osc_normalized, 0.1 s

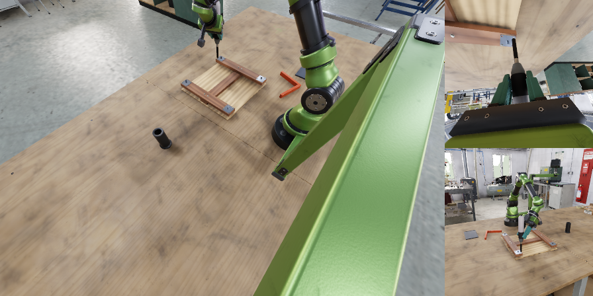R 535 -173 153, 25 -64 -73, 94 35 1, 32. Camera 19 449 527, 29 -37 -88, -79 -61 0

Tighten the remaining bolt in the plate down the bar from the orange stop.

[0.004, 0.002, -0.006, 0.000, 0.000, 0.000, 0.52]
